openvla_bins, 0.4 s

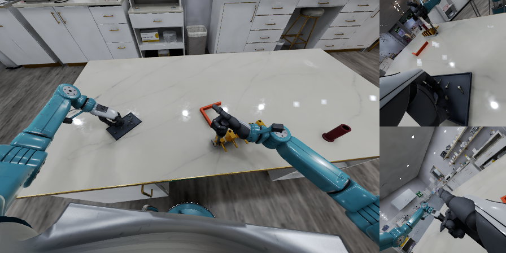R 63 14 419, -91 34 -24, -41 -74 53, 0, tips 67 94 79, 21 33 70, 5 31 68. L -367 -4 644, -1 57 82, -100 7 -6, 0, tips 17 -41 105, 20 -54 107, 7 -45 63. Base. Camera 534, 0 -57 -82

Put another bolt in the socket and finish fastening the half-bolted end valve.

128 128 128 128 128 128 0 128 128 128 128 128 128 128 128 128 129 123 121 128 128 128 0 128 128 128 128 128 128 128 128 128 128 128 128
